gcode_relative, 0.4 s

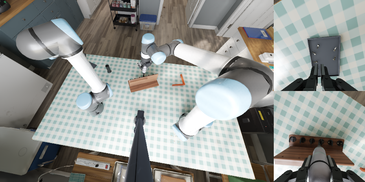R 433 19 194, 2 0 -100, 48 -88 0, 35. L 516 678 75, -7 -11 -99, 92 -40 -2, 6. Camera -100 9 842, 42 6 -91, 15 -99 0

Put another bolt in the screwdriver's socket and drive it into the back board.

T1 G91 G1 X0.1 Y0.0 Z0.0 A0.0 B0.0 C0.0 S26.3
T2 G91 G1 X3.0 Y24.2 Z-25.2 A2.6 B-2.3 C-8.8 S8.1
